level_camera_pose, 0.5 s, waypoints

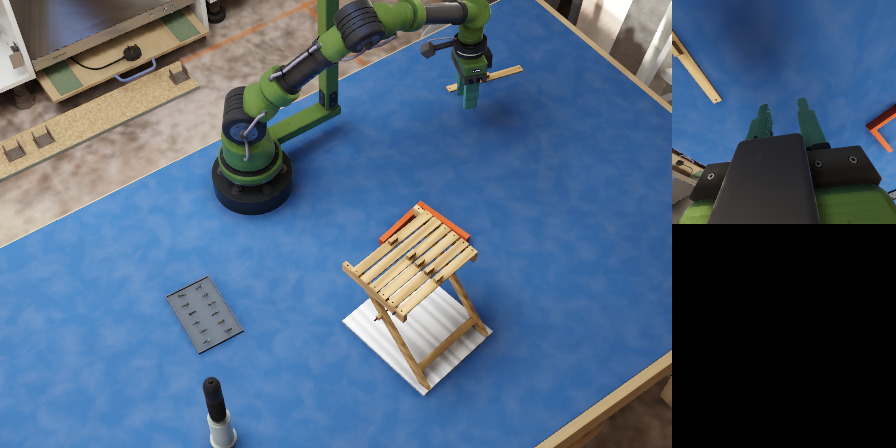R 286 1504 1426, 6 99 -11, 20 -12 -97, 36. Camera 1605, 0 81 59, 100 0 0
R572876606506599489520488403036

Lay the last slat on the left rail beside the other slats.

R572887636519598508536500407036
